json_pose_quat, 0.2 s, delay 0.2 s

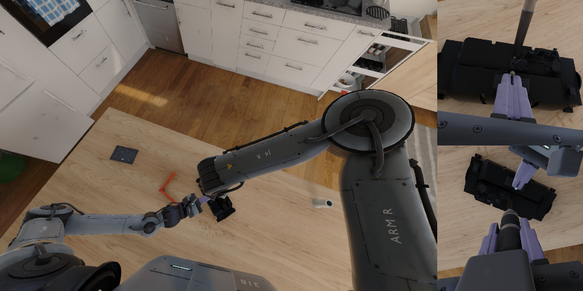R 272 32 217, -3 0 -100, 27 96 -1, 30. L 237 72 66, 48 -60 -64, -78 -62 0, 2. Base. Head 10 68. Camera 216 10 865, 37 7 -93, 18 -98 0
{"right": {"position": [0.272, 0.032, 0.217], "rotation": [0.014, -0.137, -0.990, 0.001], "gripper": 0.030}, "left": {"position": [0.237, 0.072, 0.066], "rotation": [0.183, 0.816, -0.393, 0.382], "gripper": 0.002}, "base": [0.000, 0.000, 0.000], "head": [0.176, 1.185]}

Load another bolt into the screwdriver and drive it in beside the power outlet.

{"right": {"position": [0.272, 0.031, 0.209], "gripper": 0.001}, "left": {"position": [0.238, 0.073, 0.064], "rotation": [0.181, 0.818, -0.393, 0.380], "gripper": 0.003}, "head": [0.179, 1.186]}
